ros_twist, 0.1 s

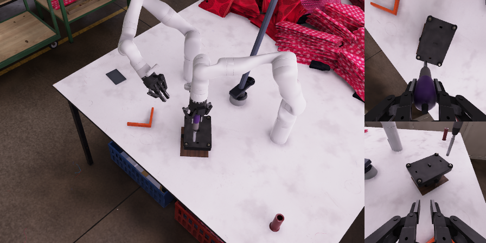R 420 -192 200, -13 73 -67, 98 17 0, 21. L 482 82 317, 0 0 -100, -87 50 0, 34. Camera 1298 722 1573, -47 -42 -78, -69 72 3

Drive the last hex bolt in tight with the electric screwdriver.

right_twist: {linear: {x: 0.000, y: 0.000, z: 0.000}, angular: {x: 0.00, y: 0.00, z: 0.00}}
right_gripper: {position: 0.021}
left_twist: {linear: {x: -0.117, y: 0.141, z: -0.001}, angular: {x: 0.00, y: 0.00, z: 0.00}}
left_gripper: {position: 0.020}
